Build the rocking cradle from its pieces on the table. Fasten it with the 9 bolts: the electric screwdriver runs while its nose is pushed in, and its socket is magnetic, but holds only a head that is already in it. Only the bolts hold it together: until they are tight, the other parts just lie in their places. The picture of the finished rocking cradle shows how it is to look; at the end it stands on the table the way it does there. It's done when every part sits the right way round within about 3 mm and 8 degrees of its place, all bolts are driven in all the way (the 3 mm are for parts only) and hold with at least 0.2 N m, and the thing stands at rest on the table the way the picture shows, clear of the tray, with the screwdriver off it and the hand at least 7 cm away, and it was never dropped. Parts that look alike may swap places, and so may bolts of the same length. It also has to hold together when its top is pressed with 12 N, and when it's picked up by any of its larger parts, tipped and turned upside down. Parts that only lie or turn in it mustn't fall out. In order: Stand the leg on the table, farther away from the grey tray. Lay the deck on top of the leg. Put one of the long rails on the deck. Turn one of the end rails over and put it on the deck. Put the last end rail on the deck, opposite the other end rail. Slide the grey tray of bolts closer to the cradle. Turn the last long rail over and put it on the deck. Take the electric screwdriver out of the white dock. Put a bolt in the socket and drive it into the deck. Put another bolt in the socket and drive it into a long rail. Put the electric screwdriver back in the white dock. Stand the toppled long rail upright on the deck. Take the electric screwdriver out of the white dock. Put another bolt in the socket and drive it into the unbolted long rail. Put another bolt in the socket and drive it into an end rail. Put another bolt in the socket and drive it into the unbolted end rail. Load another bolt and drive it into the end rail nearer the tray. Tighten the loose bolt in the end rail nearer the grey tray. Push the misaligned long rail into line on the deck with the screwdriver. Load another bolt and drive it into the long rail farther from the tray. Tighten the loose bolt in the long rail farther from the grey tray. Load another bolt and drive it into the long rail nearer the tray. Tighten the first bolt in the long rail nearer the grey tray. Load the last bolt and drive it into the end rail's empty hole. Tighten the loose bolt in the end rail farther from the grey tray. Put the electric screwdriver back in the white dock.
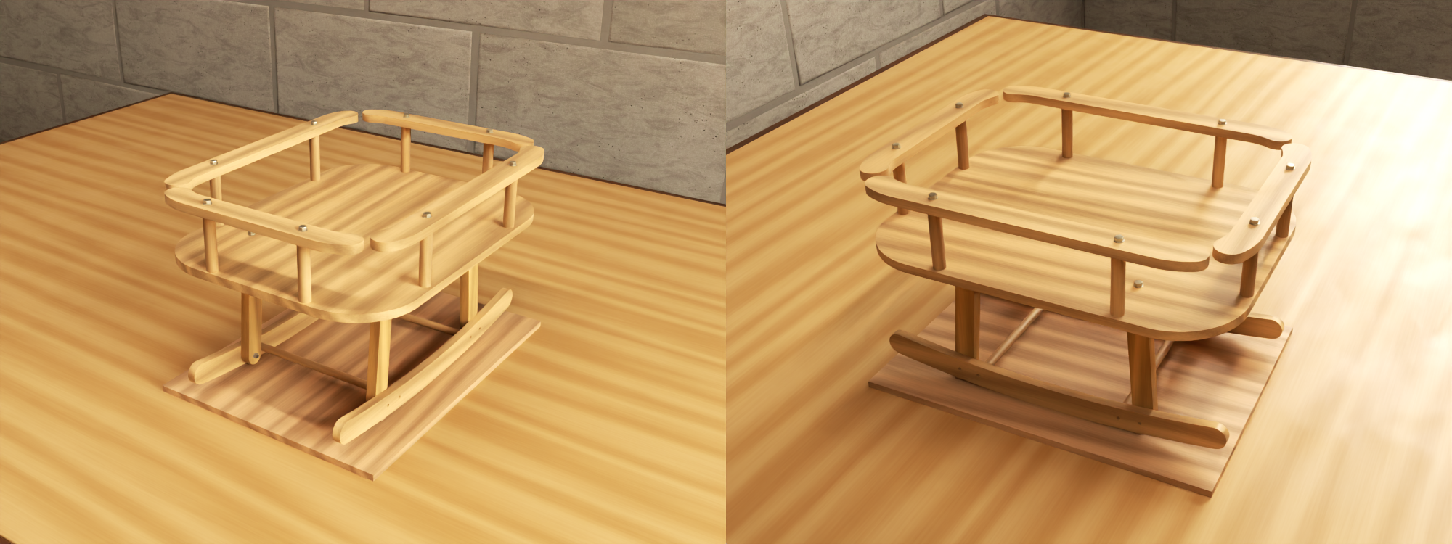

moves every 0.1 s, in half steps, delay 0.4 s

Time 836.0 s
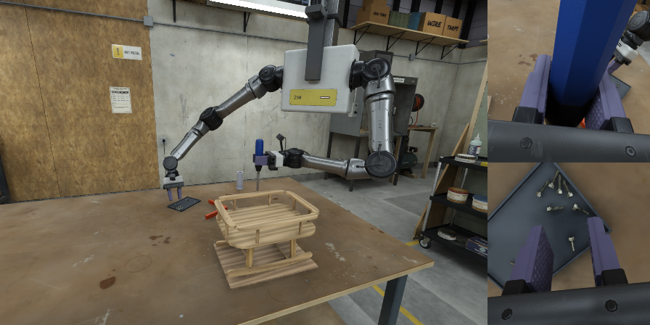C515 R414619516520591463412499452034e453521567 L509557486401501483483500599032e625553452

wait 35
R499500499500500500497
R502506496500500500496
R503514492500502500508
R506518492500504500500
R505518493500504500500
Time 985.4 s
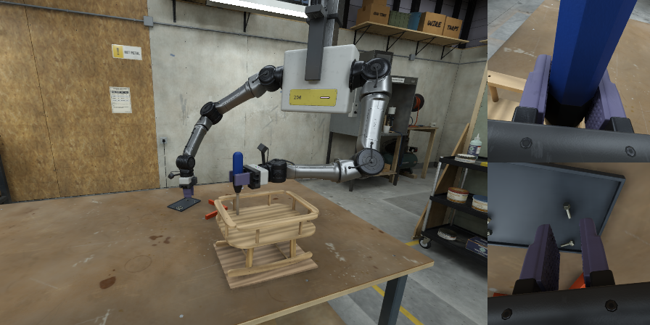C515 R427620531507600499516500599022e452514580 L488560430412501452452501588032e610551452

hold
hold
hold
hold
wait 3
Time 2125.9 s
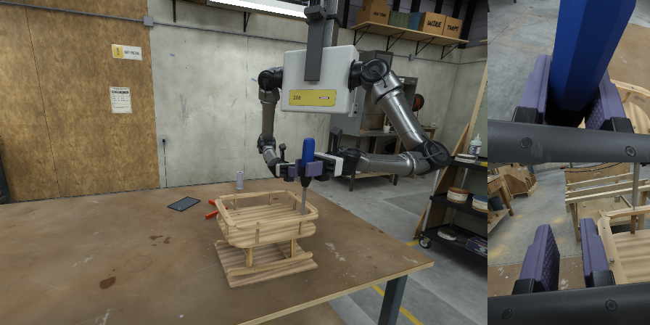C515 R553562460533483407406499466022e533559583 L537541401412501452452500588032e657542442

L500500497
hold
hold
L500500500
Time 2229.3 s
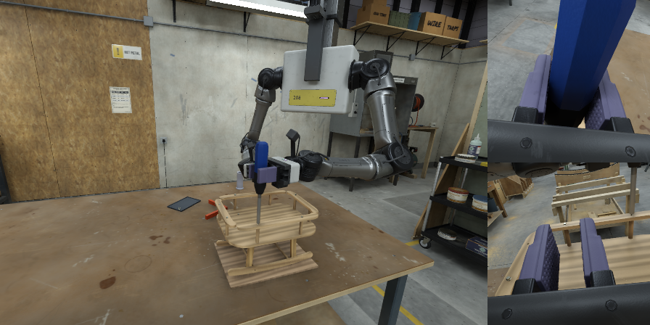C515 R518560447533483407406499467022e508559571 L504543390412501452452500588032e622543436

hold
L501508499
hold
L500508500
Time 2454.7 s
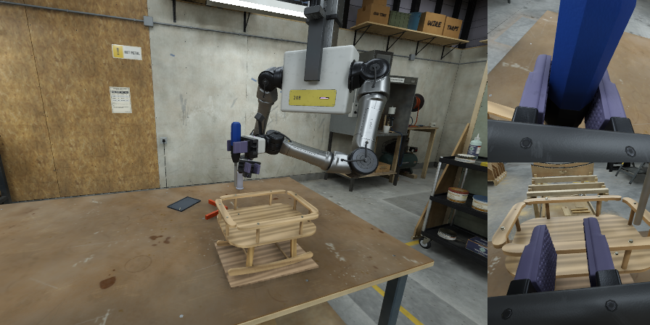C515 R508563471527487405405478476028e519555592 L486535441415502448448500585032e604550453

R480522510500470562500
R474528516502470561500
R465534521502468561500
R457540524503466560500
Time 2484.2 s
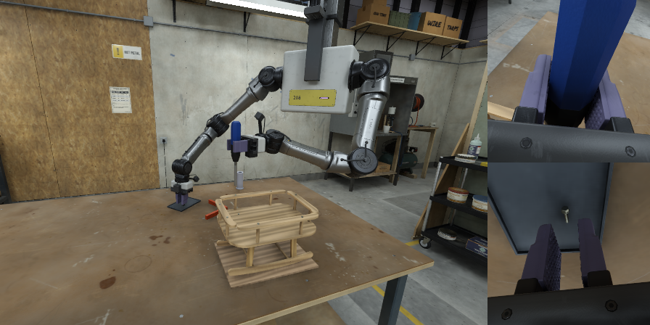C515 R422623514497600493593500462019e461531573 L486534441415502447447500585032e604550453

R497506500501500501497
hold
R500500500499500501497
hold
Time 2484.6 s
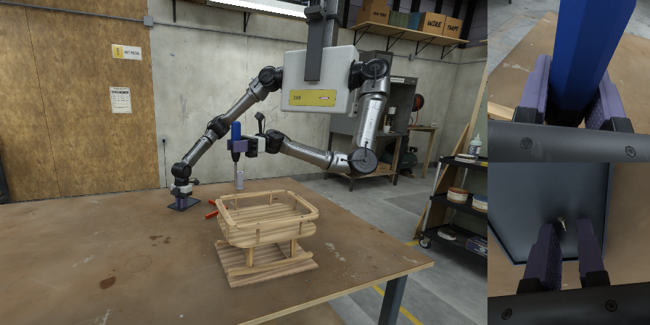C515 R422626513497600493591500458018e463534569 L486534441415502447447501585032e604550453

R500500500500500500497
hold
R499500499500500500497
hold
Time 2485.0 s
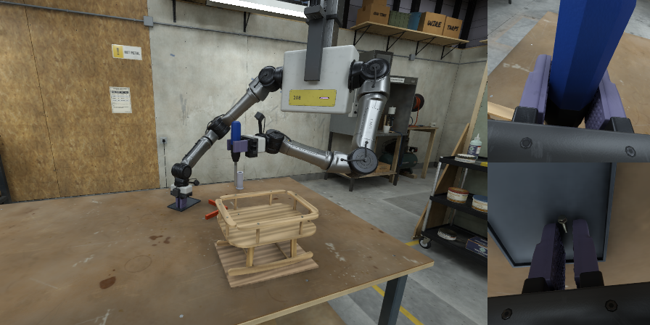C515 R422627513497600493591500458012e463534569 L486534441415502447447501585032e604550453

hold
hold
hold
hold
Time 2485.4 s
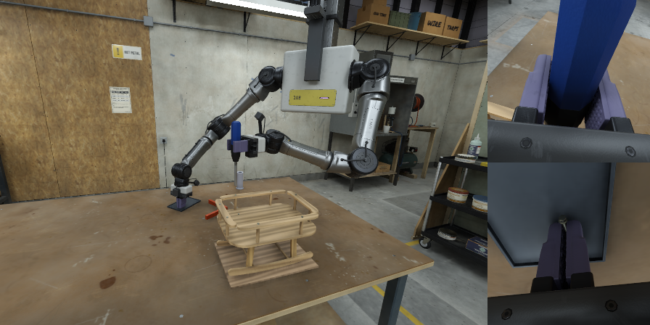C515 R422627513497600493591500458002e463534569 L486534441415502447447501585032e604550453

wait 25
R500492500 L500492506
R501476501 L501480518
R501460501497506497500 L503470538500502500500
R507448499489520491500 L504466564
R522446491482534484500 L508474582500504500500
R540450485478546476500 L510486594
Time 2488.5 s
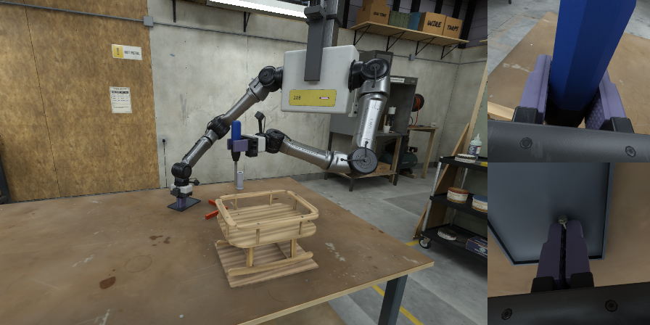C515 R422626513497600493591500458002e463534569 L486534441415502447447501585032e604550453

R556458478476552471500 L510500591500504500500e498522557
R565462473475554466500 L511512585
R566466472477554464500 L511522574500504500500
R569470469479552459500 L506526554
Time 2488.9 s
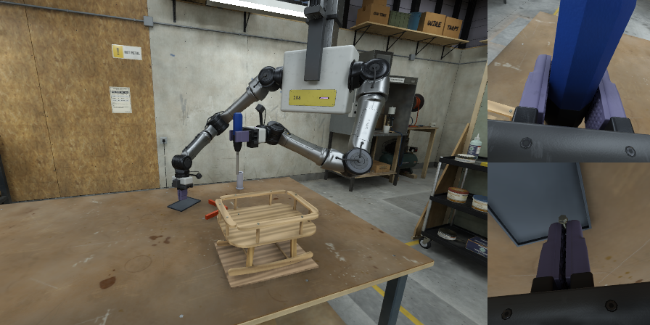C515 R425615512503599484581489443002e461529578 L487528456414502449449501586032e602551457

R572474466482550457500e523512525 L502522528
R574474468485548454500 L500512511
R574474468485546451500
R576472468487544450500
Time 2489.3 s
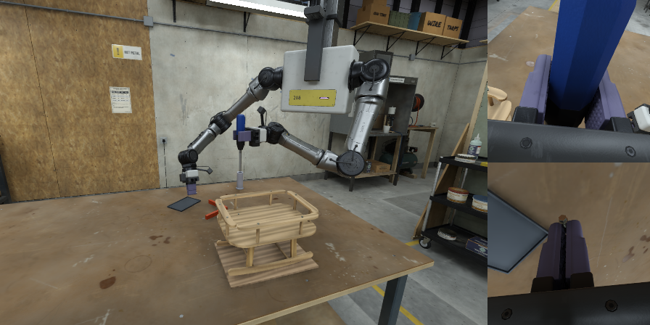C515 R439607506516592464547461421002e464529587 L490531474413502451451501587032e603556468

R578470469489542447500
R576468468491540446500
R575468466491536443500
R575468463493532442500
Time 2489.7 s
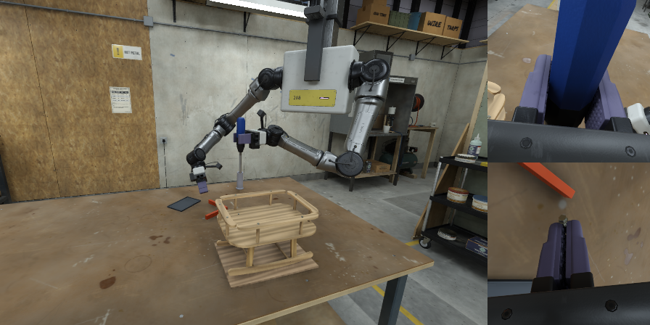C515 R455601499530578445499443418002e470532592 L490533476412502452452501588032e603557471

R575468463494530440500
R576464465497528438500
R572458466498524436500
R564454469498520439500
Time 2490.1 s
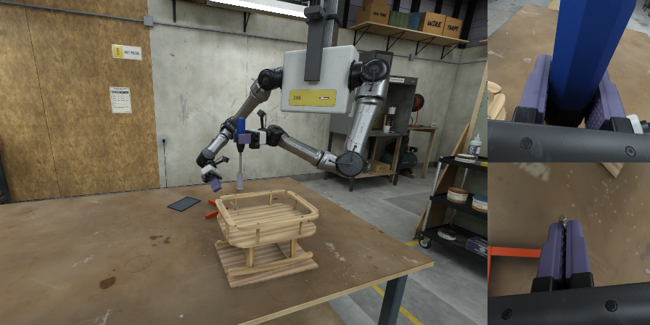C515 R471594492540560431454448428002e478538595 L490533476413502452452501588032e603557471

R551456472498514445500
R533464477499510457500
R518474484498506472500
R506486492499502487500
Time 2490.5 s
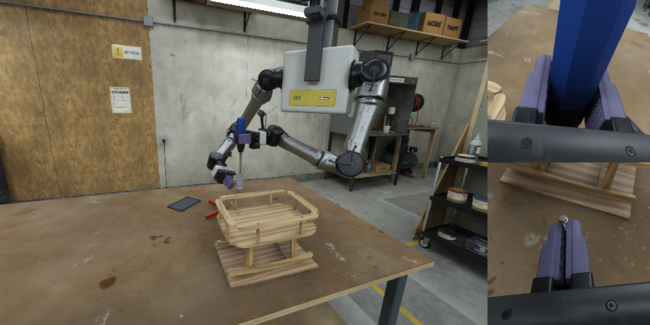C515 R487586484548537421422476442002e488544595 L490533476413502452452501587032e603557471

hold
hold
hold
hold
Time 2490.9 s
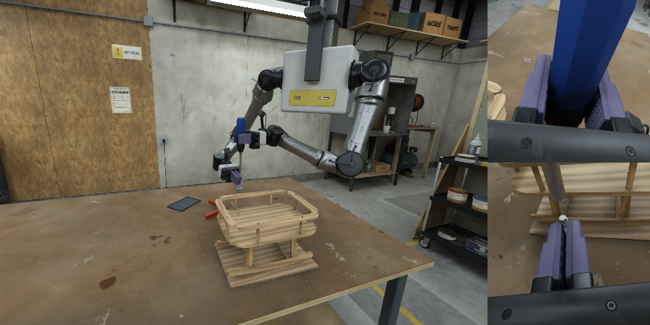C515 R494579480551522417415499448002e493547594 L490533476413502452452501587032e603557471

hold
hold
R500500500
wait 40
R500492497
R503486494
R503484494499500499500
R503484497
R501486499
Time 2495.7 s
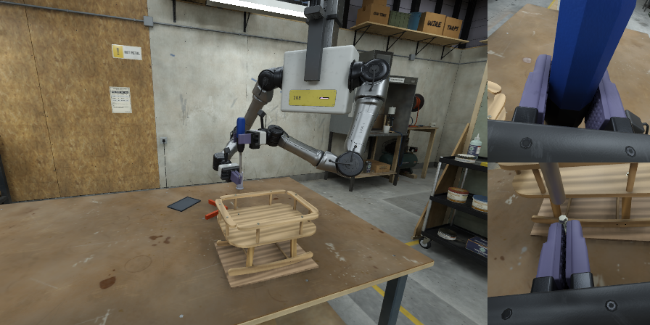C515 R494579480551523417415499447002e493547594 L490533476413502452452501587032e603557471

R500486500
R500484500
R500482500
hold
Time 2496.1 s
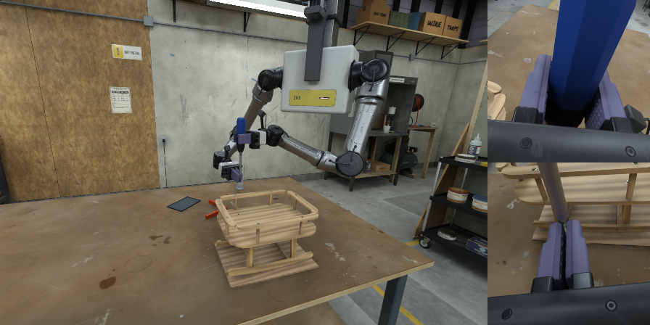C515 R494576479551522417415499447002e492547594 L490533476413502452452501588032e603557471

hold
R499492499489500494500
R499492496478500488496
R503494494474500483500
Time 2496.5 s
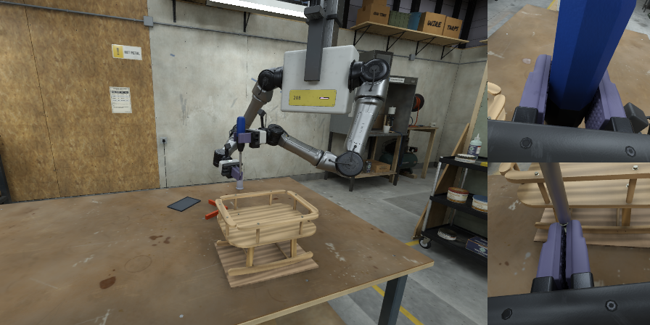C515 R495574479551522417415500447002e491546595 L490532476412502452452500588032e603557471

R504494496474500483500
R503494497482500489508
hold
R500500500
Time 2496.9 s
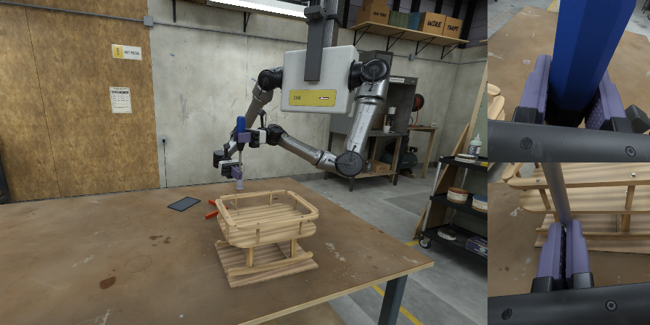C515 R494573479552515416415499447002e495548593 L490532476413501452452500587032e603557471

R500506500500498500500
R501506499500498500508
hold
hold
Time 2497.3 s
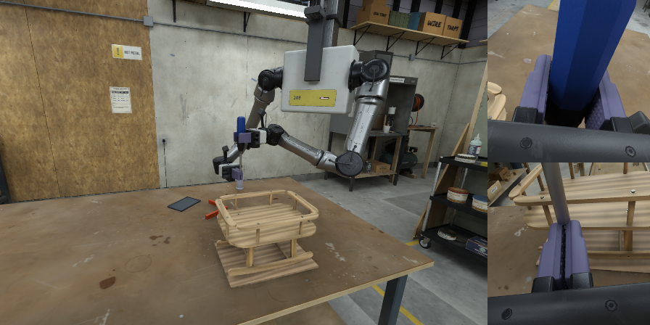C515 R495573478552501415415499448002e501552590 L490532476413502451451501587032e603557471

hold
hold
hold
hold
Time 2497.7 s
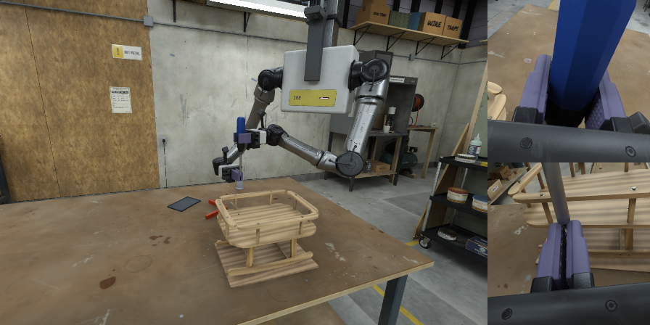C515 R495574478553501415415499447003e501552590 L490533476413502451452501587032e603557471

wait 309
R500498500
R500502500500500500520
hold
R501502499
hold
R499500499
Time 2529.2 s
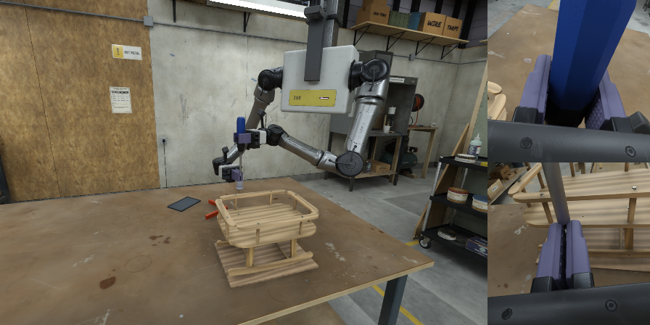C515 R495574478553501415415499447002e501552590 L490533476413502452452501587032e603557471

hold
hold
R495502507
R489502518
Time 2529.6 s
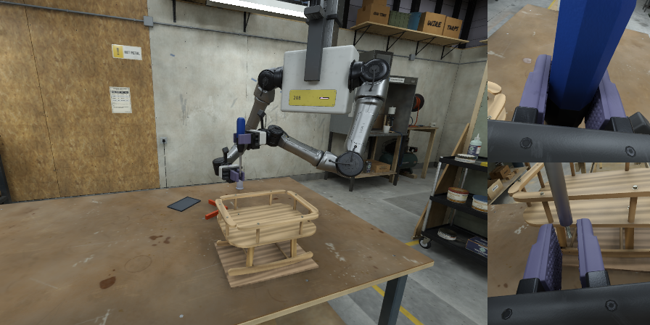C515 R495575478553501415415499447018e502552590 L490534476413502452452501587032e603557471

R486504523
R485506522
R491504514 L514498501
L534496501
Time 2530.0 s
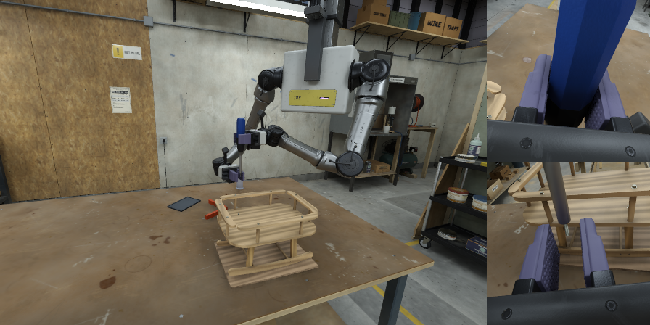C515 R494575479553501415415499447022e502552590 L490533476413502452452501588032e603557471

R500488500499500499500 L558492490
R500468497 L573488470
R506442492499502499500 L577486454
R518422484497504500500 L572486445
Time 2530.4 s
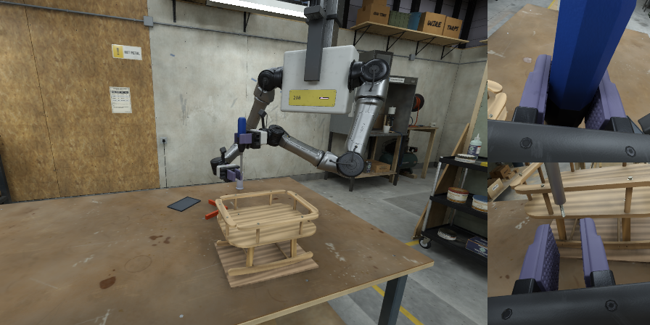C515 R492575483553501415415499447022e501551592 L492533476413502452452501587032e604557471

R538420479496506498500 L568486441
R553428475496506498500 L566484436
R568442473494506497500 L566486433
R572454472494506497500 L565488429
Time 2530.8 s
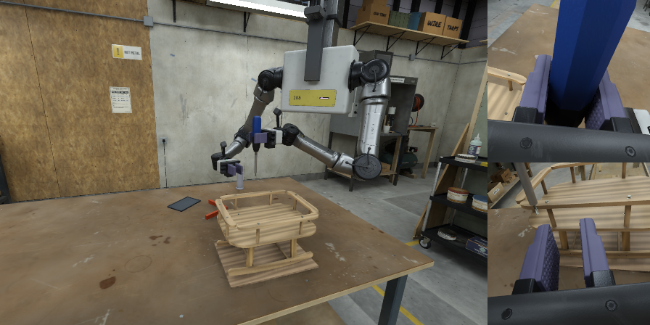C515 R493567482552500415415500448022e500550594 L507531470412502452452501588032e618558466

R578462469496504496500e512508489 L564492428
R582466468496504498500 L563494423499500501500
R586472470496506498500 L560496420
R589480473494506497500 L559498419
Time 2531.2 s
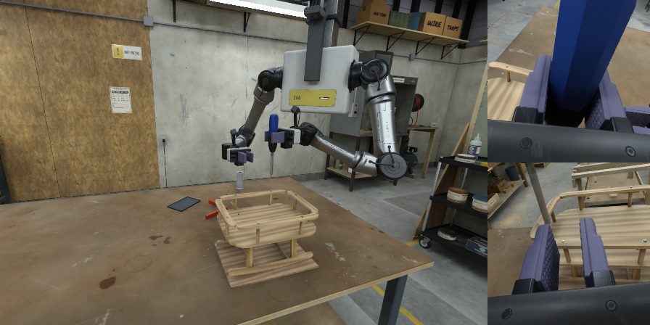C515 R505552476548496412412499452022e501549596 L522528456412502452452501588032e633554455

R592490475494506497500 L557502420
R593498477496506498500 L557508423
R593502477496504498500 L551524434
R593504477496504498500 L540542446
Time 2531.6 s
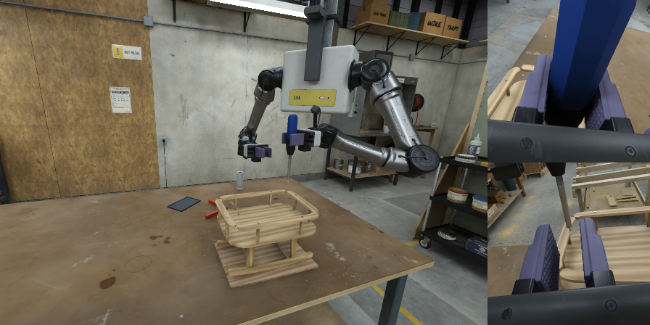C515 R521546470545494411411499455022e504551593 L533527441412502452452501588032e651545445

R591512484496506498500 L523548466
R592522497496506498500 L508542485
R584532518496506498500 L500526497
R569538537496506498500 L499510501
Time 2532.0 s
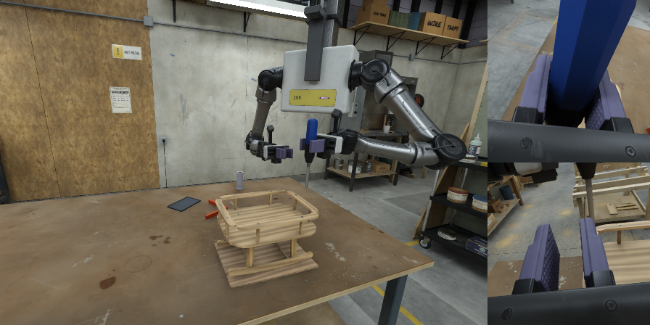C515 R543545464541489409409499459022e515556588 L546531424412502452452501588032e667535440

R542536543496506498500
R515526540496504498500
R497514527 L499498499
hold
